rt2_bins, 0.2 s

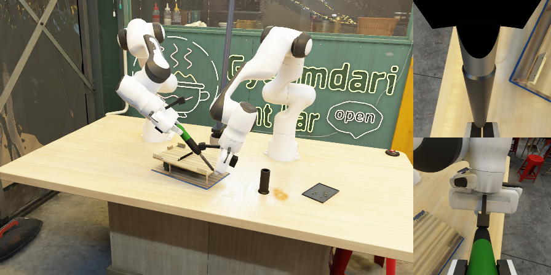R 630 10 282, -15 79 -60, 97 24 7, 30. L 604 155 127, 6 -36 -93, -98 -18 0, 2. Camera 1814 463 717, -90 -27 -34, -29 96 3

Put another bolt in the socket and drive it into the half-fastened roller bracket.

0 127 127 128 127 132 123 255 128 128 128 128 128 128 254
